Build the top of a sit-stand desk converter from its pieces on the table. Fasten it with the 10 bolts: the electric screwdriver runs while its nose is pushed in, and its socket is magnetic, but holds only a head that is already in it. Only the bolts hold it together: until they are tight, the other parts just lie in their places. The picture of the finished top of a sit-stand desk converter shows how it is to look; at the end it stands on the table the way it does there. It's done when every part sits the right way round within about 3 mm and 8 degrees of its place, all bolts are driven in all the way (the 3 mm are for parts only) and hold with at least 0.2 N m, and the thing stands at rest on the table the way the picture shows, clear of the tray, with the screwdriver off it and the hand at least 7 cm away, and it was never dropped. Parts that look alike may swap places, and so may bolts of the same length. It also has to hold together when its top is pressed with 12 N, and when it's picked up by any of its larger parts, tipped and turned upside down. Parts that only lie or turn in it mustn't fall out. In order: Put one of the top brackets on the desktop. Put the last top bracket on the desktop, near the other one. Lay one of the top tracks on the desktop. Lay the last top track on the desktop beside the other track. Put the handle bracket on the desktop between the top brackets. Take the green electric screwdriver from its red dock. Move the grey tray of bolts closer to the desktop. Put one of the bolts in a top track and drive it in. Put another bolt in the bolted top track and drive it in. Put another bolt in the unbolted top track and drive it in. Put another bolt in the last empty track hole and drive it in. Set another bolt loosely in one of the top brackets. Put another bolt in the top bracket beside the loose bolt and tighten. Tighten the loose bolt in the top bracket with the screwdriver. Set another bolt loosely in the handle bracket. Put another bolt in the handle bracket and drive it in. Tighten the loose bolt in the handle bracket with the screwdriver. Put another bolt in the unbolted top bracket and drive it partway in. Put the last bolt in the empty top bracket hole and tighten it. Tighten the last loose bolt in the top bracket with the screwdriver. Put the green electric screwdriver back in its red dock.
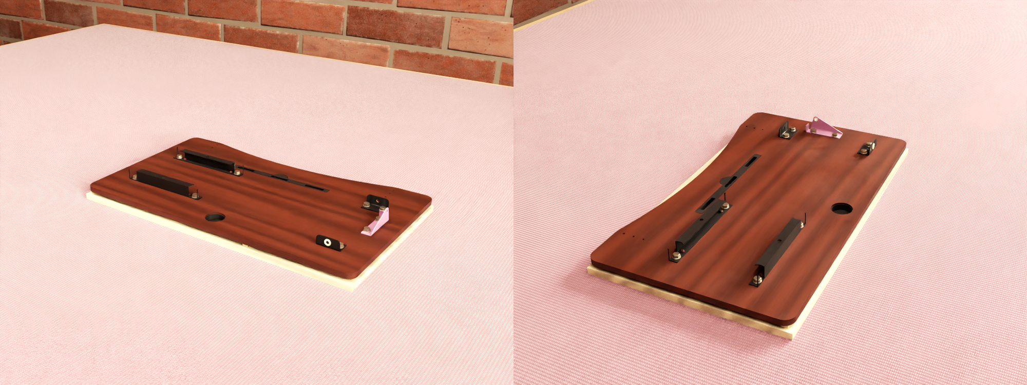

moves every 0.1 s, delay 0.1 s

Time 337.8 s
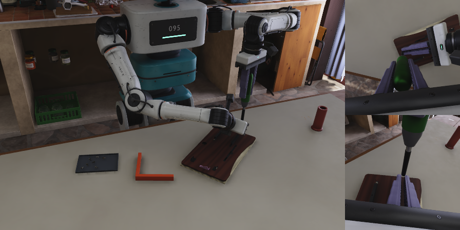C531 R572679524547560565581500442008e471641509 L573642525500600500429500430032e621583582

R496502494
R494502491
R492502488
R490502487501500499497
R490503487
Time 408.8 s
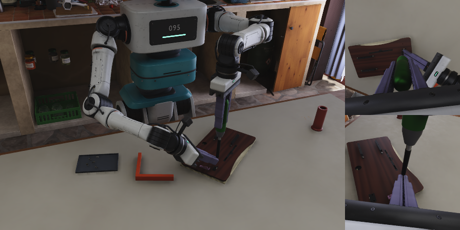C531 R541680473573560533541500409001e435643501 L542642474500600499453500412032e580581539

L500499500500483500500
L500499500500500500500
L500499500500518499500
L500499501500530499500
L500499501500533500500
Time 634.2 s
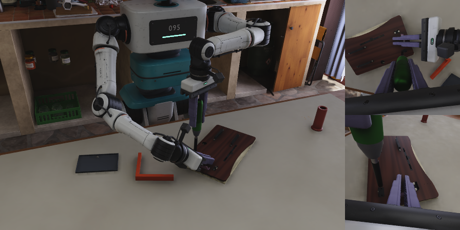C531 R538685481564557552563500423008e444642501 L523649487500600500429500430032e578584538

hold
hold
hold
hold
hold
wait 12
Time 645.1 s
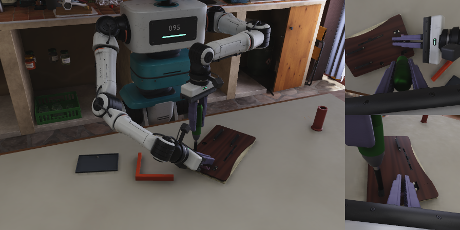C531 R538685481564557552563500423008e444642501 L523653487500600499429500430032e578586538

hold
hold
hold
hold
L500498500
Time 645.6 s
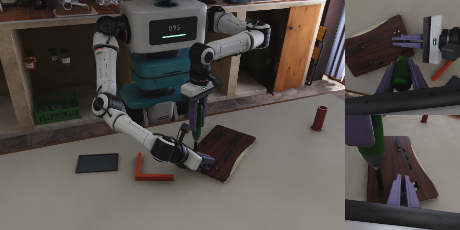C531 R538685481564557552563500423008e444642501 L523653487500600500429500430032e578586538

L500495500
L500491500
R499504501 L500488500
L500488500
L501489499
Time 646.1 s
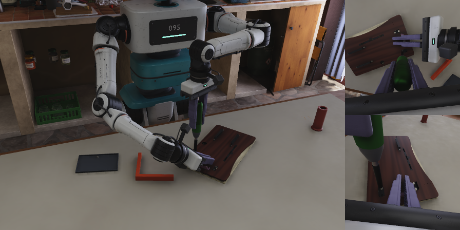C531 R538685481564557552563500423008e444642501 L523650487500600500429500430032e578585538

L501491499
L500494500
hold
hold
hold
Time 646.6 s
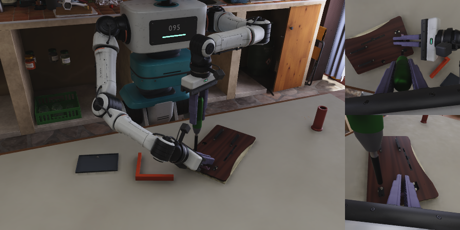C531 R538685481564557552563500423008e444642501 L523647487500600500429500430032e578583538

hold
hold
hold
hold
hold
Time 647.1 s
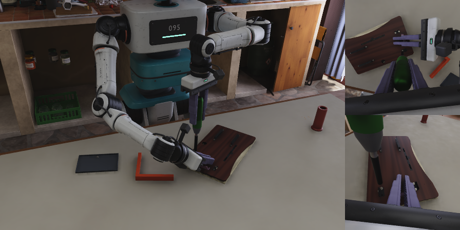C531 R538685481564557552563500423008e444642501 L523647487500600500429500430032e578583538

hold
hold
hold
hold
hold
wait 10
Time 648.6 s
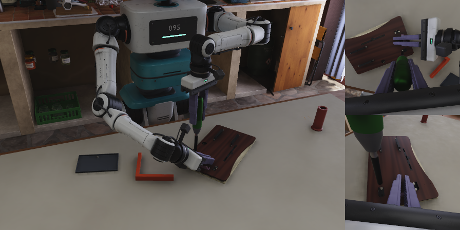C531 R538685481564557552563500423008e444642501 L523647487500600500429500430032e578583538

hold
hold
hold
hold
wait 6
L500499499
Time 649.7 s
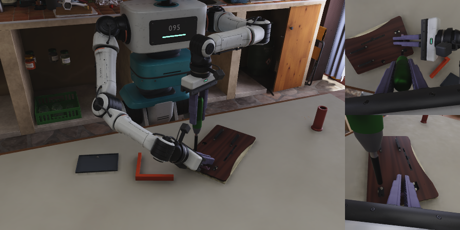C531 R538685481564557552563500423008e444642501 L523647487500600500429500430032e578583538

R499502500 L498492498
R498499500 L495484497
R496494498 L493479496
R494487496 L493479496
R487483494498499501500 L496486498
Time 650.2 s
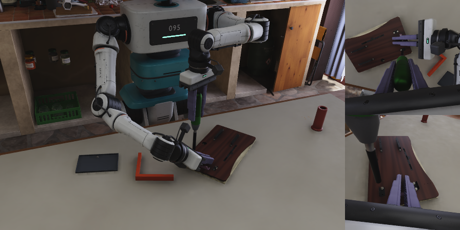C531 R537684481563557552563500423008e443642501 L522641485500600500429500430032e576580537

R479483494496499502507 L499494499
R469488496494498503500 L500499500
R460494499492496505500
R452499502489495506500
R448503504487495507500
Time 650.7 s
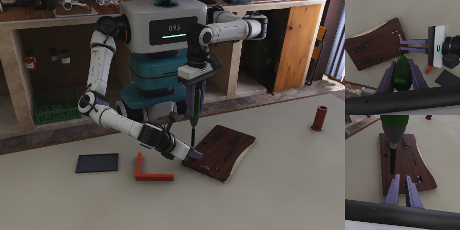C531 R520677479557567547566495425015e425639500 L520638485500600500429500430032e574578537

R446505505487494508500
R446506505487493508500e461492509
R447506505488493508500
R447504505488493509500
R446504505488493509500
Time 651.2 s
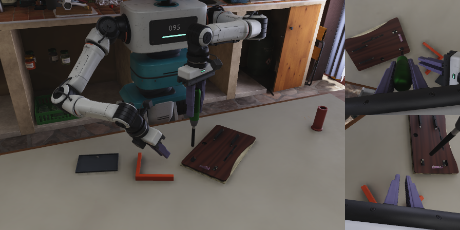C531 R493679482543584534575489434015e406635504 L520638485500600500429500430032e574578537

R445504504489492509500
R445504504489492510500
R445504504489492510500
R444503505489492510500
R445503505490492510500
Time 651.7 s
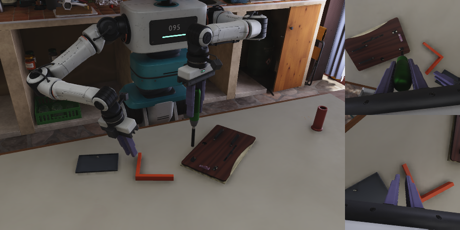C531 R460682485520597516586490450015e380618515 L520638485500600500429500430032e574578537

R448504504491493510500
R451505503491494510500
R460506502493494508500
R472507502495495506500
R484507502
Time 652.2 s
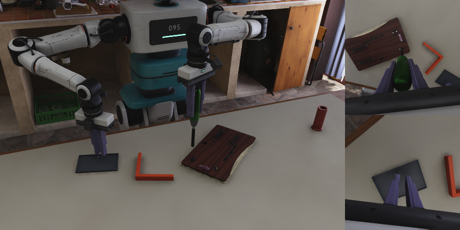C531 R436684487503600502592498462015e370598522 L520638485500600500429500430032e574578537

R493506501499500502500
R497504500
hold
R500500500
hold
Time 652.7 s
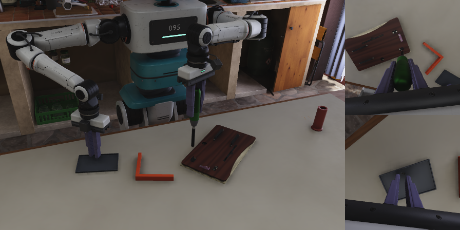C531 R431687488500600500593500463015e370595523 L520638485500600500429500430032e574578537

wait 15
R500501500
hold
R500502501
R500504501
R500505500
